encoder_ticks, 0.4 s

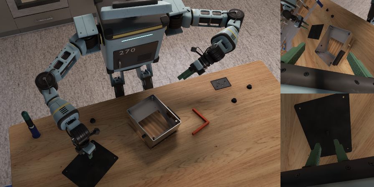R joints 95 54 -91 78 85 -78 78, 536 -406 886, 0 0 -100, 80 59 0, 34. L joints 100 75 -82 126 -51 51 -113, 370 174 1089, 0 -82 -58, -50 50 -71, 110. Torso joints 471. Base. Camera 1318 -335 2300, -59 17 -79, 31 95 -2
3132,2664,1012,2939,3018,1163,2938,34,3189,2900,1116,3486,1473,2632,765,110,471,0,0,2048

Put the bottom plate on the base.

3127,2663,1012,2928,3013,1169,2935,34,3189,2900,1116,3486,1473,2632,764,110,471,0,0,2048
